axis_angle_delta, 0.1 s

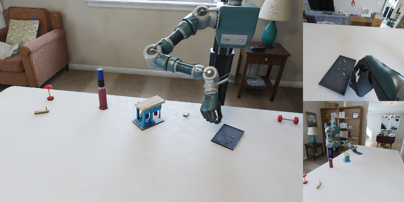R 539 -58 37, 22 44 -87, 89 -46 0, 0, tips 18 39 106, 19 52 108, 7 43 71, -10 41 63, -21 40 57. Base. Camera 1442 -235 662, -85 -12 -51, -15 99 1

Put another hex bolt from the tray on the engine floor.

position: 0.0 0.0 -2.0; rotation: -0.08 -1.00 -0.01 0.1; thumb: 0.0 0.1 0.0; index: 0.0 -0.1 0.0; middle: 0.0 0.0 -0.1; ring: 0.0 0.0 -0.1; little: 0.0 0.0 0.0
base: 0.0 0.0 0.0
